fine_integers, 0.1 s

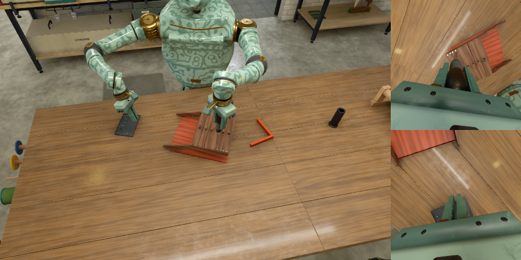R 527 -257 111, 16 30 -94, 97 -23 9, 6. L 647 144 257, 0 0 -100, -76 -65 0, 34. Base. Camera 1370 120 1068, -64 -6 -77, -10 99 0
52722,-25684,11147,-23124,-18533,-4765,598,64745,14433,25714,28489,-13188,-18,3399,0,0,0

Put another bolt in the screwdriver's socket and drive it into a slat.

52221,-30430,8663,-23302,-19800,-2736,998,64753,14443,25774,28489,-13187,-20,0,-2,-6,-6
